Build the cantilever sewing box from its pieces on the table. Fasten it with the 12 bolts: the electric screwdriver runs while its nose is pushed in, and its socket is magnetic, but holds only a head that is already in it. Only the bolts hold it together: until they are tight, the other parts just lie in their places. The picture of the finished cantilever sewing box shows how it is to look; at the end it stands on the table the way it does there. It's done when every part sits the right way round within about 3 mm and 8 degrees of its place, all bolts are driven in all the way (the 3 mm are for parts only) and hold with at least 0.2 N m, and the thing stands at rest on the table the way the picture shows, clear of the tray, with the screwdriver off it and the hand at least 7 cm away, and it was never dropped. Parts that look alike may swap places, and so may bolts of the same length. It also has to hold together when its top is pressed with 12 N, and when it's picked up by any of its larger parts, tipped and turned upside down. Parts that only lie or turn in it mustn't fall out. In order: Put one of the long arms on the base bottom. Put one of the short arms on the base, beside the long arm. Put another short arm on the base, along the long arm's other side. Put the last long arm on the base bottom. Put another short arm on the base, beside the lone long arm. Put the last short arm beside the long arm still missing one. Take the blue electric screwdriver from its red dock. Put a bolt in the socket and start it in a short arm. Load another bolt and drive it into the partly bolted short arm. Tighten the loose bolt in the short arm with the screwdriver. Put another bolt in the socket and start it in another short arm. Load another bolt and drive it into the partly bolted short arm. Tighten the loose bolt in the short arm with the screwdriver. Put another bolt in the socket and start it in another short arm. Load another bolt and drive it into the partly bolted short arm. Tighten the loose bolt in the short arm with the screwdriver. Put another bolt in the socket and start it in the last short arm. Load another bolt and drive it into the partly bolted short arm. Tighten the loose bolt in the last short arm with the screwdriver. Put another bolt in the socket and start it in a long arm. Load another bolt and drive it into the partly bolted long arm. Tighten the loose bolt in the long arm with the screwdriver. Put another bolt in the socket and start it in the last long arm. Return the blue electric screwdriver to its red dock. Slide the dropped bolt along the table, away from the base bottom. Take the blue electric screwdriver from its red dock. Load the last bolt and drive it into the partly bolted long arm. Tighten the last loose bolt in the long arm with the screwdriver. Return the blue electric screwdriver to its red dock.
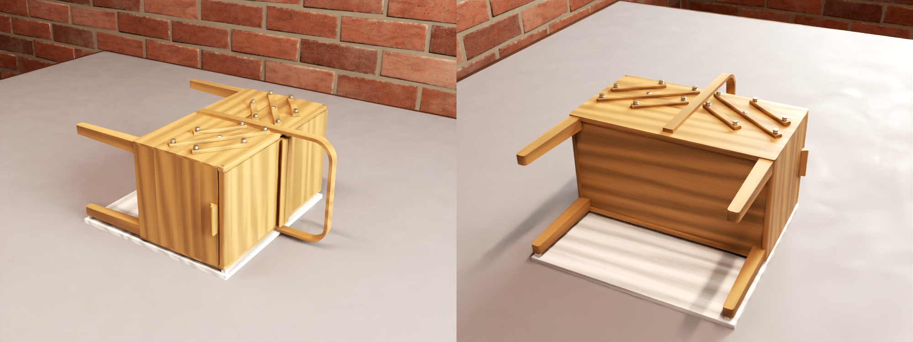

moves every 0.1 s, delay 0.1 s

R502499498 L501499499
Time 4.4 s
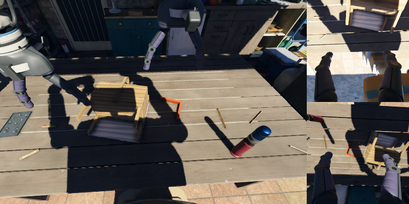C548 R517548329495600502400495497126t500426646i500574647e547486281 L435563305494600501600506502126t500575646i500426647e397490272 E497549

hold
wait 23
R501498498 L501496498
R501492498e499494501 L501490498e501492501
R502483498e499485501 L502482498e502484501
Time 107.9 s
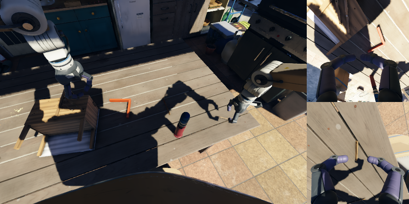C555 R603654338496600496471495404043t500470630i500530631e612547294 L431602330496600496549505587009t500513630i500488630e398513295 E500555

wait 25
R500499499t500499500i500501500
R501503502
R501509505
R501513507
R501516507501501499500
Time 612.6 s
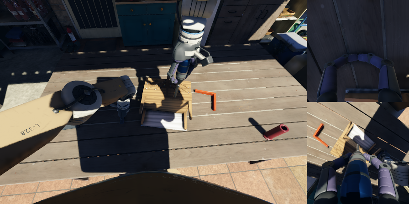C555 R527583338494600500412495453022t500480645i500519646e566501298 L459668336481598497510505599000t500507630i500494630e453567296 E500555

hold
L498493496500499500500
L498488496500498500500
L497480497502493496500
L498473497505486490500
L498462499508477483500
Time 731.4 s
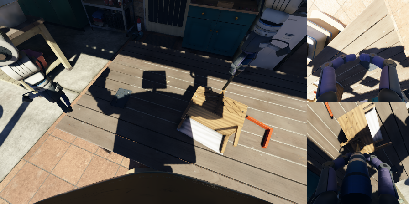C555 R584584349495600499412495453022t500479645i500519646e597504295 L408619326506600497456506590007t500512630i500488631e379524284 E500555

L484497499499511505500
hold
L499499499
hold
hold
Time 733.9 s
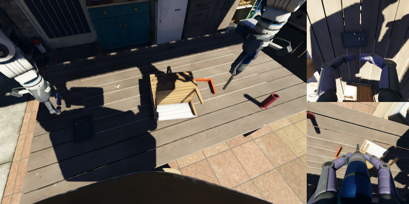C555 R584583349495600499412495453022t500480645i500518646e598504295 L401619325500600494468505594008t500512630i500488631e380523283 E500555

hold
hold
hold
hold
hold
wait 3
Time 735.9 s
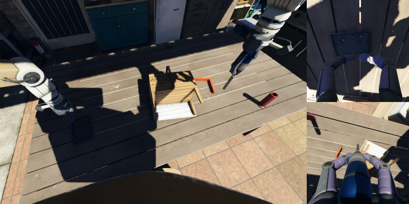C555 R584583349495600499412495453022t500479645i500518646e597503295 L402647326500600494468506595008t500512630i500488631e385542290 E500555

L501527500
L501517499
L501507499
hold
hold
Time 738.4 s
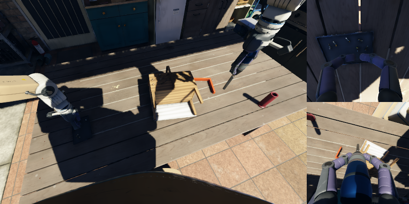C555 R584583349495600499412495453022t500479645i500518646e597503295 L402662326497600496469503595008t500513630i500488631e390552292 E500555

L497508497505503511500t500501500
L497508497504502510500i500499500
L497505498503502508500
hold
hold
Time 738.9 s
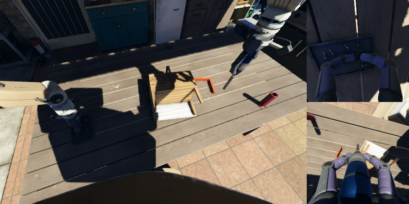C555 R584583349495600499412495453022t500479645i500518646e597503295 L399667326480598504474491596011t500514630i500487631e393555293 E500555

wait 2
L500499499
L500500498
L500501498
L500501499
L500501499
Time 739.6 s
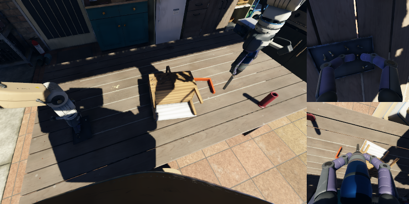C555 R584583349495600499412495453022t500479645i500518646e597503295 L399668326479598504474490596011t500514630i500486631e393555293 E500555

L501502499
L501502499
L500498499
hold
L500498499
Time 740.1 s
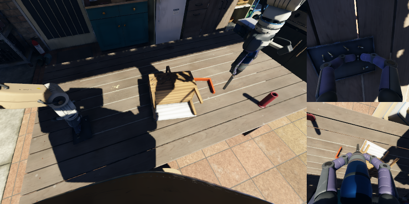C555 R584583349495600499412495453022t500479645i500518646e597503295 L398668326479598504474490596011t500514630i500487630e393556293 E500555

hold
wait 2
Lt500499500i500501500
Lt500495500i500505500
hold
Lt500496500i500505500
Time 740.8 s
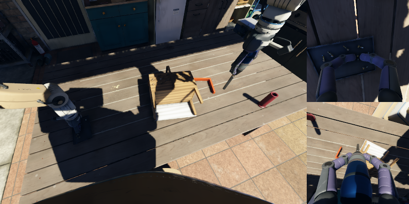C555 R584583349495600499412495453022t500479645i500518646e597503295 L399668326479598504474490596006t500511630i500489631e393556293 E500555

Lt500496500i500505500
Lt500501500i500501500
Lt500499498i500504497
Lt500498497i500505496
hold
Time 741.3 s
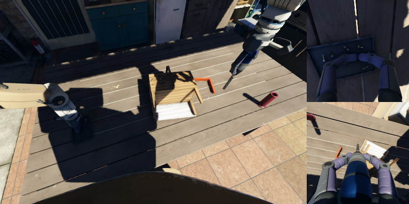C555 R584583349495600499412495453022t500479645i500518646e597503295 L399668326479598504474490596002t500510630i500492630e393556293 E500555

Lt500496498i500505498
L501499499
L502499499e501505499
L503498499i500505497
L503499500498499499500
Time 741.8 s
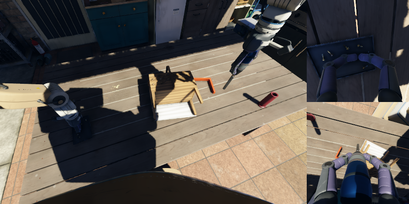C555 R584583349495600499412495453022t500479645i500518646e597503295 L399668326479598504474490596001t500510630i500492631e393557292 E500555

L505499501496499499500
L506499501494499498500
L506499501492499498500
L505499500492500497500
L503499500494500498500
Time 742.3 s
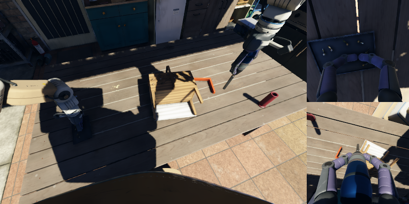C555 R584583349495600499412495453022t500479645i500518646e597503295 L402668327482598494472500596001t500510630i500492630e398558295 E500555

L501499499496500499500
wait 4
Lt500498499i500504498
Lt500499500i500501500
Lt500502500i500498500
Lt500504500i500496500
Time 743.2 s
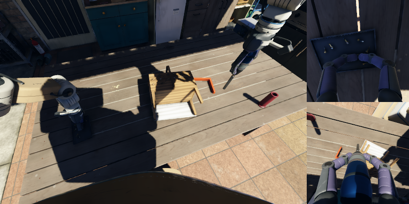C555 R584583349495600499412495453022t500479645i500518646e597503295 L402668327483598489473506596002t500510630i500491631e402559297 E500555

Lt500504500i500496500
Li500496500
hold
hold
L501498499
L504498500
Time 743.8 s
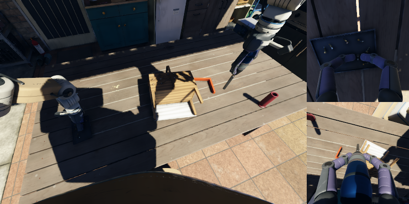C555 R584583349495600499412495453022t500479645i500518646e597503295 L402668327483598489473506596011t500514630i500487631e402559297 E500555

L505498500t500499500i500501500
hold
hold
L500499499t500498500i500502500
Lt500496500i500505500
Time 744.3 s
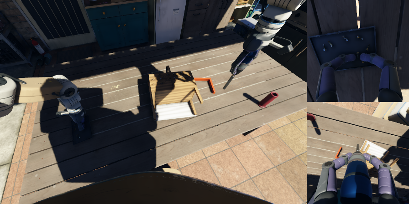C555 R584583349495600499412495453022t500479645i500518646e597503295 L404668327483598489473506596009t500513630i500487630e403559297 E500555

Lt500496500
Lt500496500i500505500
Lt500497500i500505500
L500498498t500497500i500504500
Lt500500499i500502499
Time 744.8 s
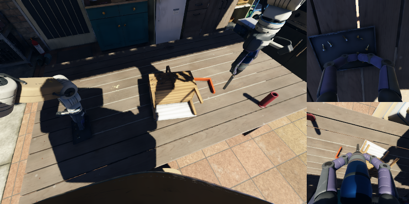C555 R584583349495600499412495453022t500479645i500518646e597503295 L404668327483598489473506596000t500508630i500493631e403559297 E500555

Lt500498498i500504497
Li500505497
Lt500497498
hold
hold
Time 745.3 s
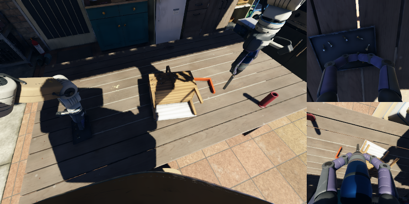C555 R584583349495600499412495453022t500479645i500518646e597503295 L404668327483598489473506596000t500508630i500494630e403559297 E500555

hold
hold
hold
hold
hold
R498498498 L500497498
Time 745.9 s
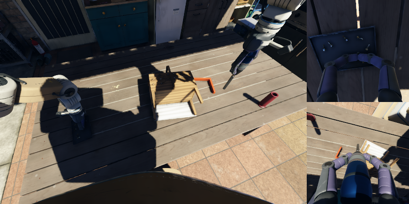C555 R584583349495600499412495453022t500479645i500518646e597503295 L404668327483598489473506596000t500508630i500494630e403559297 E500555

R491498496 L500492498501499500500
R484498495e491495502 L500485499501496499500
R478497494 L499475499503488495500
R475497493 L500468499505479491500
R474498492 L504464498507470488500
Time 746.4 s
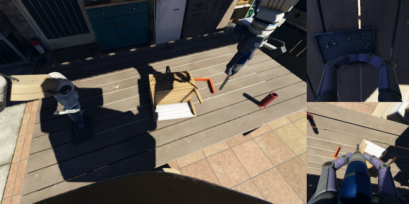C555 R578583348495600499412495453022t500479645i500518646e595502295 L404663327487599491465504594000t500508630i500494630e398555296 E500555

R474498492 L512465497507466486500
R475498492 L523471497506467485500
R475498493e484497502 L532477498505469484500
R475499494e482495501 L536483497503471484500
R475498493 L537486496502473484500
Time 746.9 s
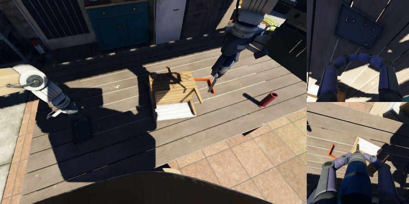C555 R563583345495600499412495453022t500479645i500518646e588500296 L416646329516599504419510558000t500508630i500494630e380549284 E500555

R474498493 L537486497501473483500
R474498493 L537487497500474483500
R474499493501500501500 L537486497499474482500
R474499492 L538486497498475481500
R475499492 L536487498497476481500
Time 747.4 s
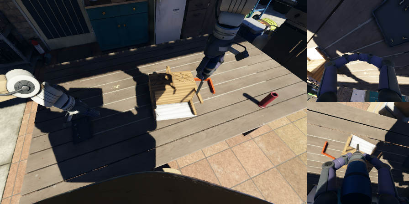C555 R550583343495600500412495453022t500479645i500518646e582500297 L434639330537592517408534519000t500508630i500495630e376552278 E500555

R475498493 L536488498496476480500
R475498493 L537487498495476479500
R475498492 L537487498495478479500
R476498492 L537488497493479479500e502512496
R477498493 L535488497492480479500
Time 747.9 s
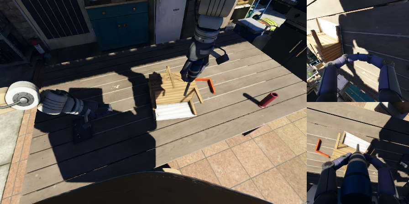C555 R535583339495600500412495453022t500479645i500518646e572501299 L454631332558575532429566474000t500508630i500495630e375559273 E500555

R480498494 L536487498491480477500
R485498495 L537487497490481477500
R492497497 L537487496490483477500
R499498498 L537488497490484476500
L538488497489485476500
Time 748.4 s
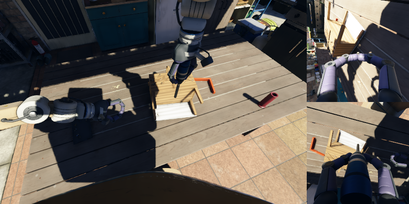C555 R527583338495600500412495453022t500479645i500518646e566502299 L471625332572555543474578443000t500508629i500495630e378569271 E500555

L537488498488486476500e515522499
L538488497487488475500
L538489496486489474500
L537489497485490474500
L537489497485491475500
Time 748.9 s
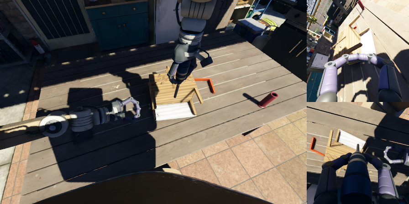C555 R527584338495600500412495453022t500479645i500518646e566502299 L489620331581532550522562425000t500508629i500495630e388582270 E500555

L537488498485492475500
L538488499485493475500
L537489499486495476500
L536490500488497478500e533520499
L534494502490498482500
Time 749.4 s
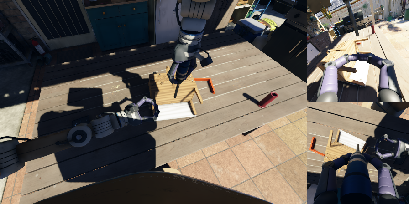C555 R527583338495600500412495453022t500479645i500518646e566502299 L506616331584511554549527417000t500508629i500495630e400593267 E500555

L533497505492499487500
L530500508494500491500
L526502509497500495500
L520503508
L514503506
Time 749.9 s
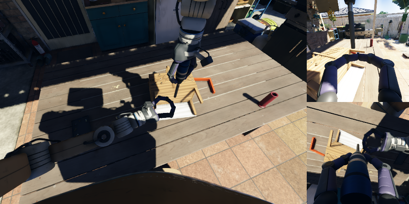C555 R527583338494600500412495453022t500479645i500518646e566502299 L522616335584499554554504416000t500508629i500495630e417598269 E500555

L507501503
hold
hold
hold
hold
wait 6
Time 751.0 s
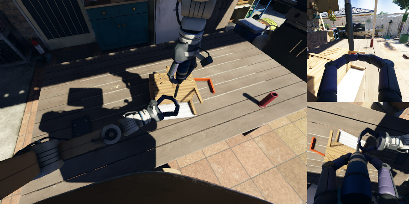C555 R527583338494600500412495453022t500479645i500518646e566502299 L526617337584499554554504416000t500508629i500495630e421599270 E500555

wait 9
Lt500497498
hold
hold
hold
hold
hold
hold
hold
hold
Li500503498
hold
hold
hold
hold
hold
Re497497498 L499498500
R501497498 L498498502
L498498503
R501497497e499496498 L498498503
R501498497 L498497502
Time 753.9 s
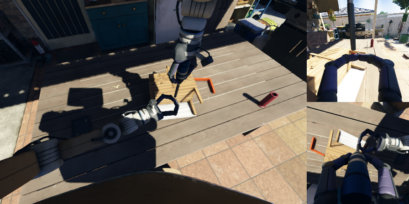C555 R527583338494600500412495452022t500479645i500518646e566500298 L525617338584499554554504416000t500507629i500495630e421598270 E500555

R501498497 L498497502
L498497501
R501498498
hold
L500498499
